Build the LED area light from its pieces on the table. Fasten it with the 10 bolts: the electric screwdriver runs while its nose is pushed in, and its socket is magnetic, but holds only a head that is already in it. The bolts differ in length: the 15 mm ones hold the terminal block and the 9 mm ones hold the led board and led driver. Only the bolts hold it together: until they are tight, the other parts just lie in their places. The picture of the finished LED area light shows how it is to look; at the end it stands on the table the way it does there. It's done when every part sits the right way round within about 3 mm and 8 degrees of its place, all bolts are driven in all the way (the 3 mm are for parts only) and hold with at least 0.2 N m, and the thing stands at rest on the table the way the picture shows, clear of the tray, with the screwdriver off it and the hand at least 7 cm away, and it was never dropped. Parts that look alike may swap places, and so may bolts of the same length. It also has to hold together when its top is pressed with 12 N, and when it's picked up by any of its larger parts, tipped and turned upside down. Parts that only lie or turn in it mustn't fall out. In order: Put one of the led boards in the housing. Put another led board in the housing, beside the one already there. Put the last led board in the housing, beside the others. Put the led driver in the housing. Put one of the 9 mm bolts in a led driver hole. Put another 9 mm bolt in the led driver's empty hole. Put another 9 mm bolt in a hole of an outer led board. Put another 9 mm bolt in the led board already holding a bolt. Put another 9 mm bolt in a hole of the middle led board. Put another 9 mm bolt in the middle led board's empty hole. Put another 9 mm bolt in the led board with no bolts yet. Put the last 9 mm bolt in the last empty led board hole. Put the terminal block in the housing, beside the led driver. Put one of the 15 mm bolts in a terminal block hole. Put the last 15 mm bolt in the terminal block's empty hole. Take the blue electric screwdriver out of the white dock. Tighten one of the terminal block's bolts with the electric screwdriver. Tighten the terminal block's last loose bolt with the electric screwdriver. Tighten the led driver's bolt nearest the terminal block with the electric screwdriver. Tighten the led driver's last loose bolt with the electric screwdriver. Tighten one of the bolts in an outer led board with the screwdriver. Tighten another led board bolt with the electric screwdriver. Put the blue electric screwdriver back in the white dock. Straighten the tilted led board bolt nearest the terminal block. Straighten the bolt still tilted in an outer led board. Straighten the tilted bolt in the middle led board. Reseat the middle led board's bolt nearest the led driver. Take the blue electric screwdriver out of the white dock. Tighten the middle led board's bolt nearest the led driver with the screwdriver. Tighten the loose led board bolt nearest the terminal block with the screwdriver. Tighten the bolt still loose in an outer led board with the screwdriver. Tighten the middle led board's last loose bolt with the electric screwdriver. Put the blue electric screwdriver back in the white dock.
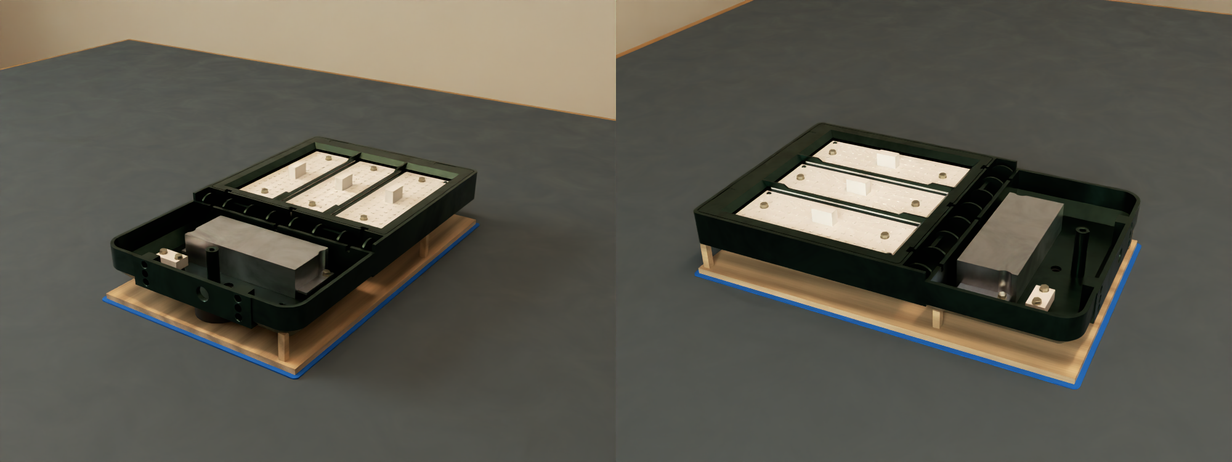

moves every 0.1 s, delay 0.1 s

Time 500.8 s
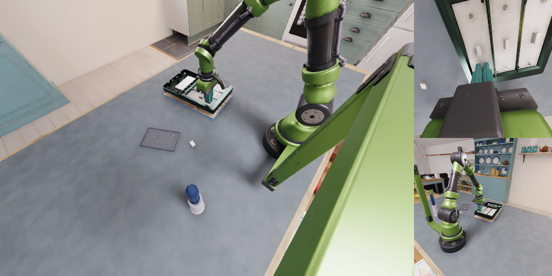C557 R500621385506600507556491583006e546511351

R501502499
hold
hold
R501502500
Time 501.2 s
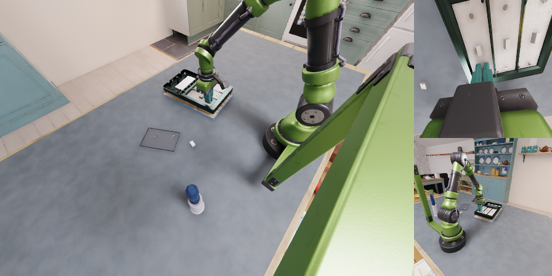C557 R500621385506600507556491583006e546511351

R501500500499500500515
R501500500499500500504
hold
hold
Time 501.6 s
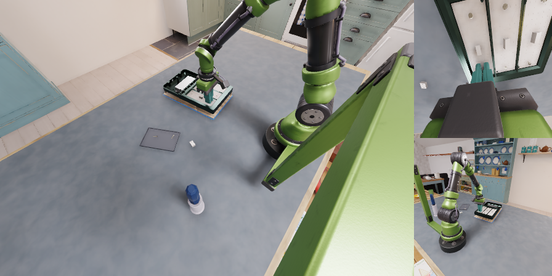C557 R501621385506600506556491583006e546511352

hold
hold
hold
hold
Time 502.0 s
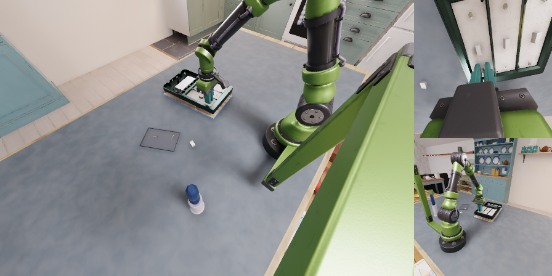C557 R501621385506600506556491583010e546511352

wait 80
R500500500500500500505
R500500500501501504500
R499499500502502508503
R499498500502502511500
R499498500502502513504
R499499501503502513500
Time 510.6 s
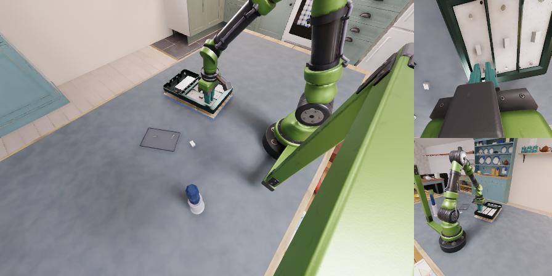C557 R500621385496600509558495581015e550509350

R499500500505503512500
R500500500506503510500
R501500500505502508500
R501500500503502504500
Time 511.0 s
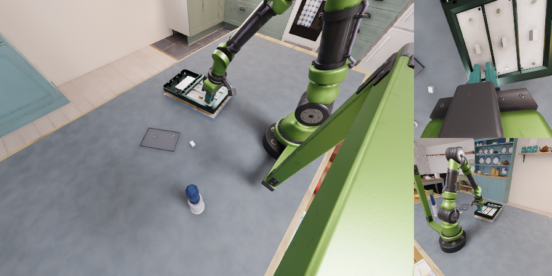C557 R500621385479597516561500579014e555507348

R501501500501501501500
hold
R500501500500500500495
hold
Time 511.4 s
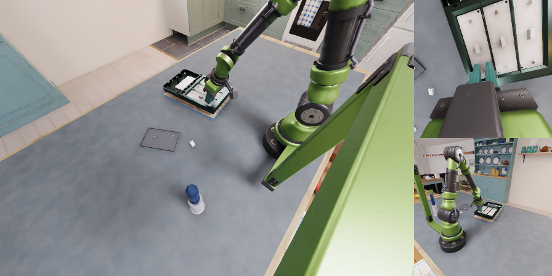C557 R500621385476595519562500578014e556507347

R500501499500500500495
R500501499500500500497
hold
hold
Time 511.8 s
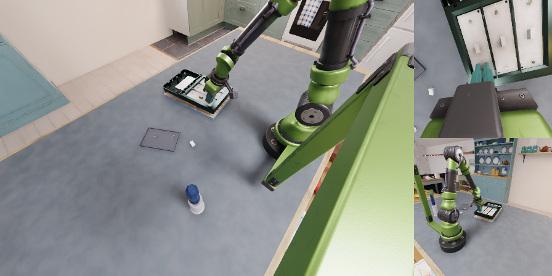C557 R500621385475595519563500578006e556506346

hold
R500501500500500500497
hold
hold
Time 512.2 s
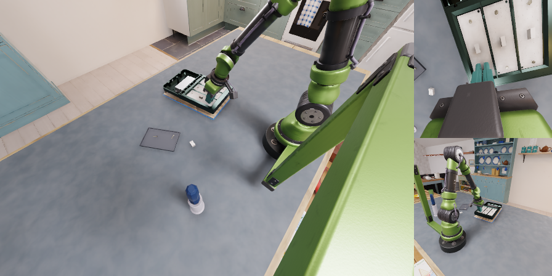C557 R500621385475595519563500578006e556506346

hold
hold
hold
hold
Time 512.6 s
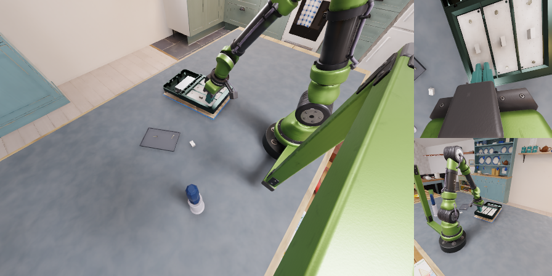C557 R500621385475595519563500578006e556506346

hold
hold
hold
hold
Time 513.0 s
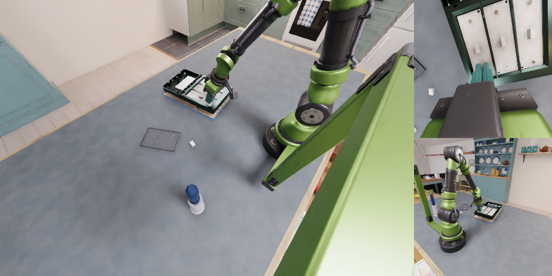C557 R500621385475595519563500578006e556506346

hold
hold
hold
hold
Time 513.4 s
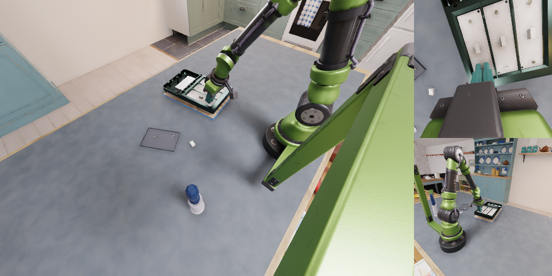C557 R500621385475595519563500578006e556506346

hold
hold
hold
hold
hold
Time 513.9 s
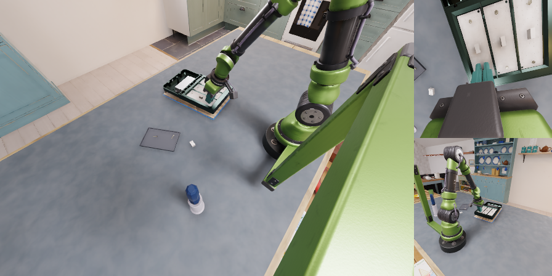C557 R500621385475595519563500578006e556506346

R500499500
R500491500
R499482502500501499500
R494476509499508499500
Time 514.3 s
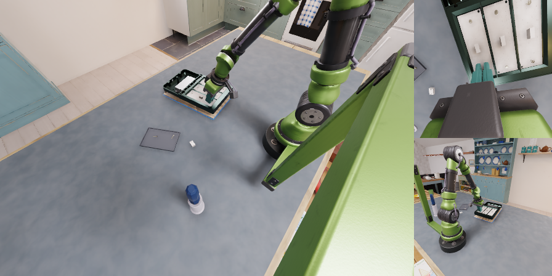C557 R500619385476595519563500578006e557506346

R489476516497516499500
R484482524496523498500
R481490528496528498500
R479493529497530498500
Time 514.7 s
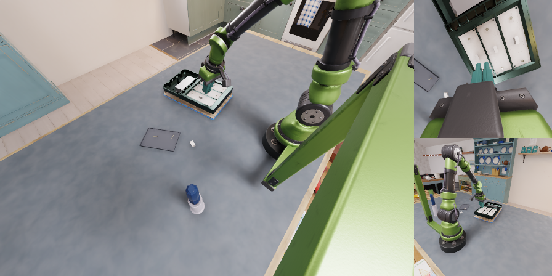C557 R496610391482596520578502563006e557506345

R479494527499531498500
R479497527500531498500
R479500527500530499500
R479502526501530499500
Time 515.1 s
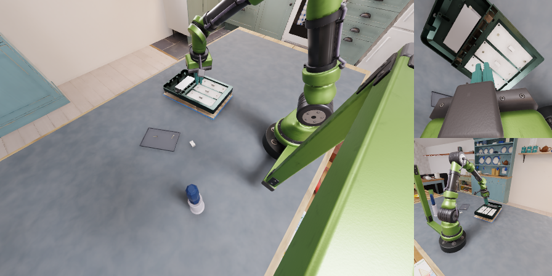C557 R487607403495597523598500522006e544512350

R479504525502531499500
R479506525503531499500
R480507525504529500500
R480509523504527500500
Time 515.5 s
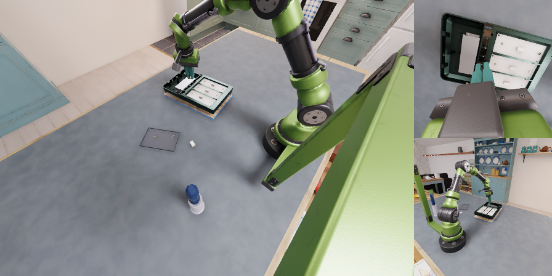C557 R479609415508597524597498476006e529523354

R483512520504523500500
R489518513503515500500
R494521506502507500500
R497517502
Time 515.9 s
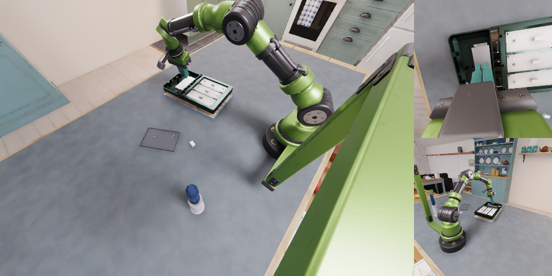C557 R472615423517595525584499445006e518537359

R499511500
R500508499
R500506499500500500507
hold
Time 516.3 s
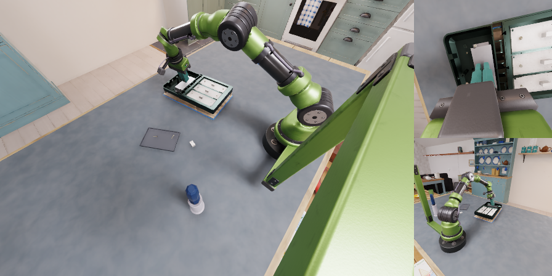C557 R471620423517595525583500444006e516540360

hold
hold
hold
hold
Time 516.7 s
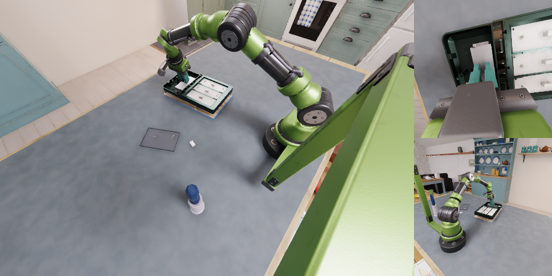C557 R471621423518595525583500444013e516540360

hold
hold
hold
hold
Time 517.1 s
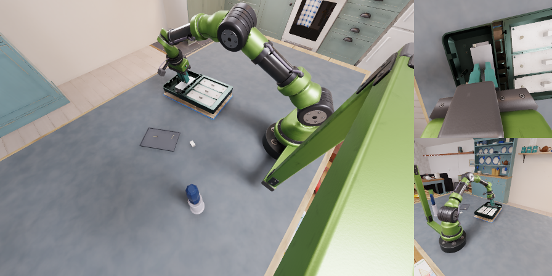C557 R471621423518595525583500444013e516540360

hold
hold
hold
hold
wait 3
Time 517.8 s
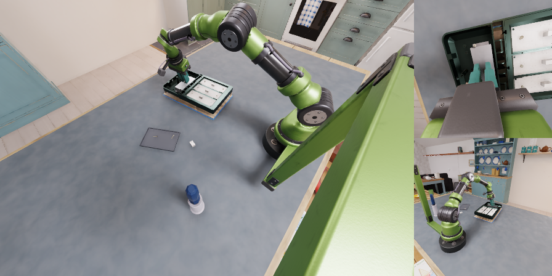C557 R471621423518595525583500444013e516540360

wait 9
R500499500504499498500
R500498500509498495500
R499498499516496491500
R499498499521495488500
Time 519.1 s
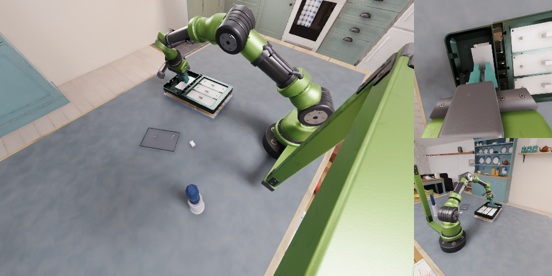C557 R471620423522591534584500445013e515540357

R499498498524496486500
R499497499525496485500
R499497499526497485500
R499497499526499485500
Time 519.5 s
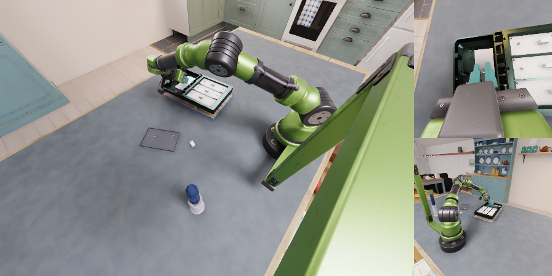C557 R471619423536568564587500451013e507548343

R498498499523500488500
R498499499518500491500
R499500499512500494500
R499501499506500496500
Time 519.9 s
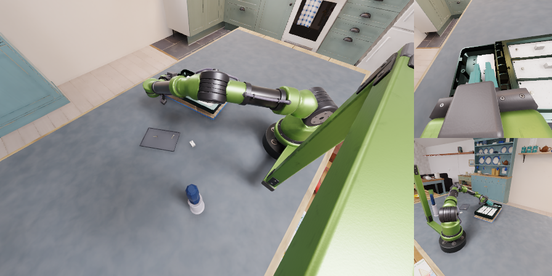C557 R470619422545539581587500452013e501563334

R499501500504500498500
R500502500503500498500
R501502500503500498500
R501501499502500498487
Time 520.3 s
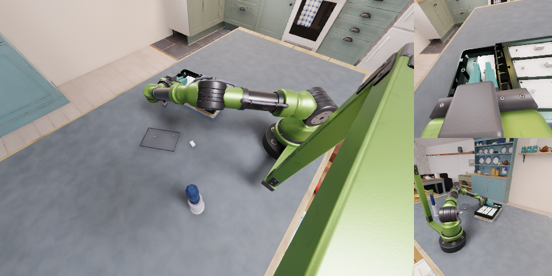C557 R470619422546532583588500452013e500568332

R501502499501500499500
R500502500
hold
hold
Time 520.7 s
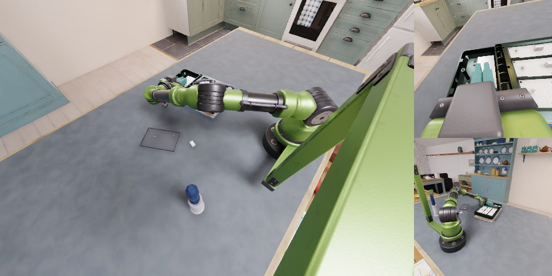C557 R470619422546529584588500452006e500569332

hold
hold
hold
hold
hold
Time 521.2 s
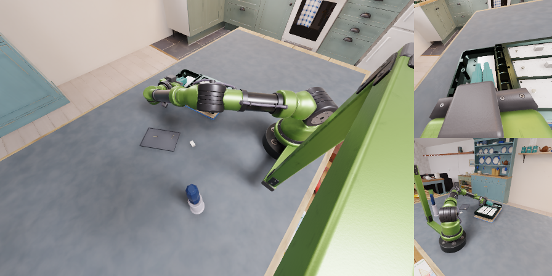C557 R470619422546529584588500452006e500569332

hold
hold
hold
hold
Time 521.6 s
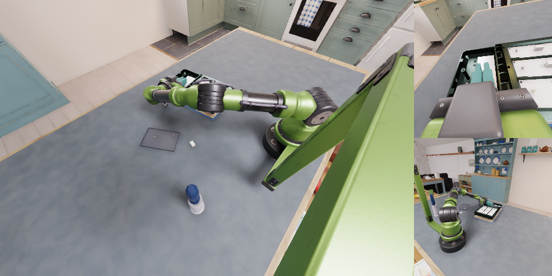C557 R470619422546529584588500452006e500569332

hold
hold
hold
hold
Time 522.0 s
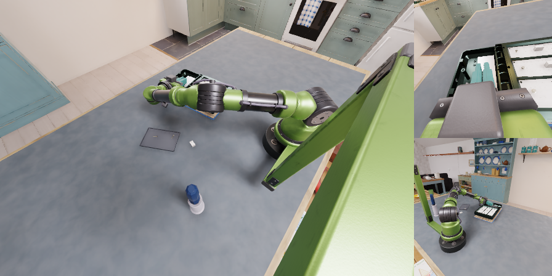C557 R470619422546529584588500452006e500569332

hold
R501500500498501501500
R501496501493500504500
R501491502486500507500
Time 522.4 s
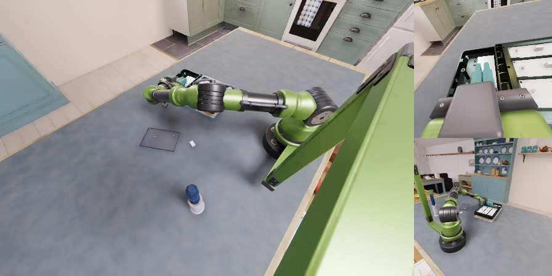C557 R470619422546530583587500451006e500569332

R501488503479500511500
R503489500475499512500
R508490494473495507500
R514491486473490502500
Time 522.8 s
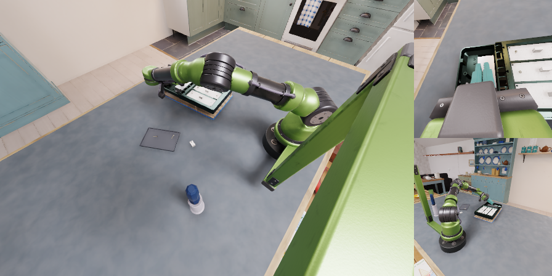C557 R471615423540558571588499452006e505552337

R519491480474485498500
R521491476476482496500
R521493475477480496500
R521495474478478497500
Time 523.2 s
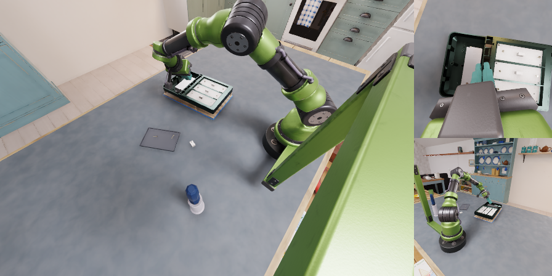C557 R479610413526583549596482479006e521527343

R522496474479477498500
R522498473479477499500
R522502473479477500500
R523505473480476502500
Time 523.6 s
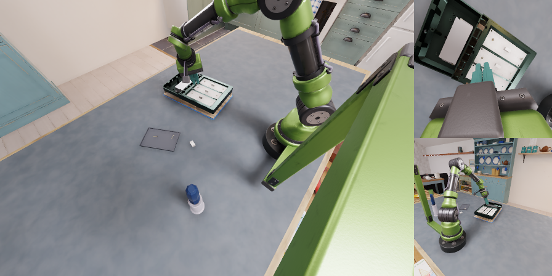C557 R487609403515594530597480514006e533517345

R523506473481475504500
R522507474483476505500
R520508477485479505500
R516510481489483505500
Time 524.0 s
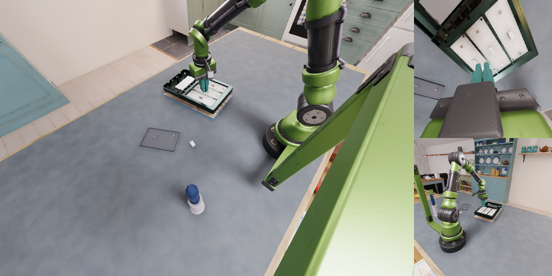C557 R496612391503600507586494551006e546510349

R509514488493489503500
R504514495497495501500
R501509499
hold
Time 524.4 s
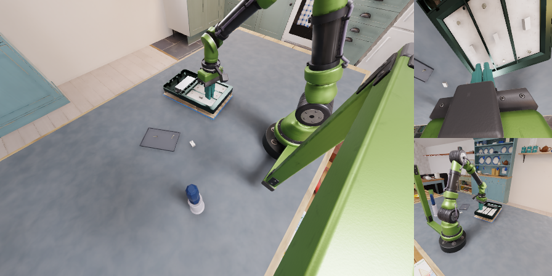C557 R501617386497600495575505565006e549510351

R500500500
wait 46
R500501500
R500503499
R500505499
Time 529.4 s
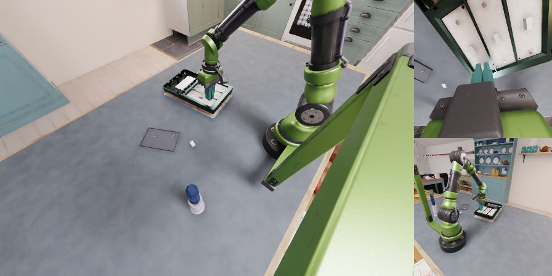C557 R501618386497600496576505565006e549510351

R500505499
R500505500
R500504500
hold
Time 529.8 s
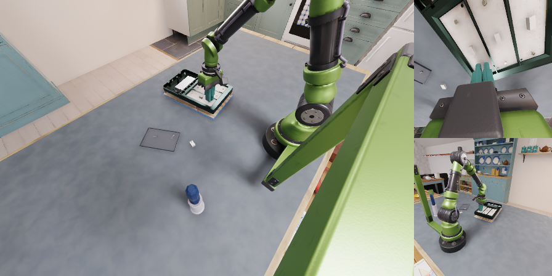C557 R501620385497600495575505565006e548511352

R500502500
R500503501
R500500500
hold
hold
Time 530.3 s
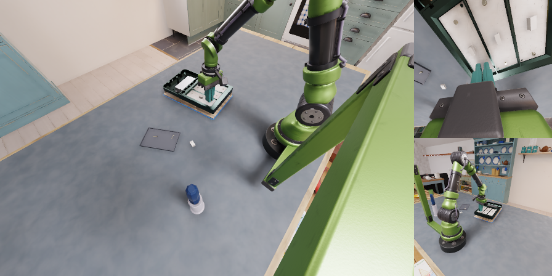C557 R501620385498600495576505565006e548511352

hold
hold
hold
hold
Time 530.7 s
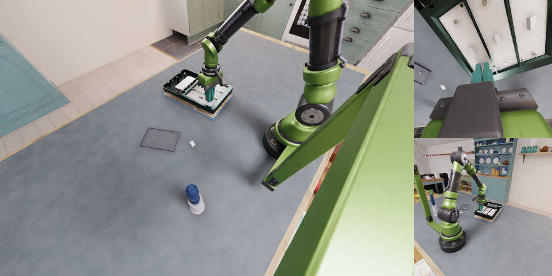C557 R501620385497600496575505565006e548511352

hold
hold
R500501500
hold
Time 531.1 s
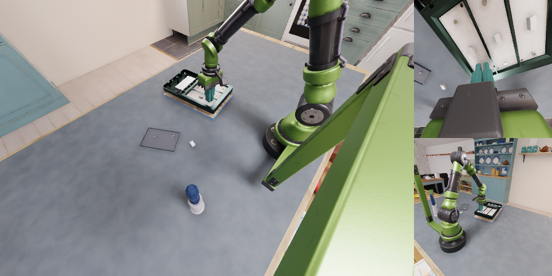C557 R501620385497600496575505565006e548511352

R501502500
hold
R501501501
hold
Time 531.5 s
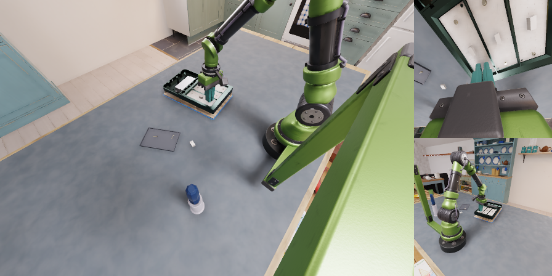C557 R501620385497600495575505565006e548511352

R500502501
R499501501
R499501500
hold
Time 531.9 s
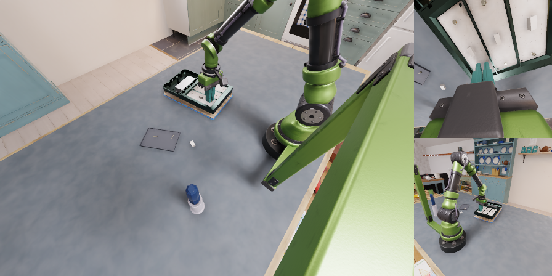C557 R501620385498600495576505565006e547511352

R499500499
hold
R500500500
R500501500
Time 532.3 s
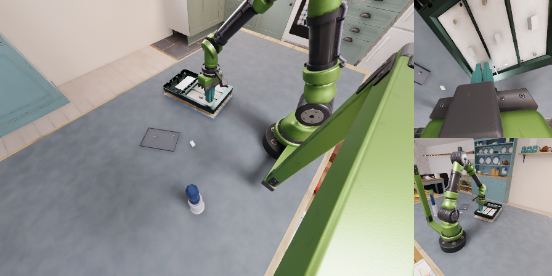C557 R501620385498600496575505565006e547511352

hold
hold
R500501501
hold
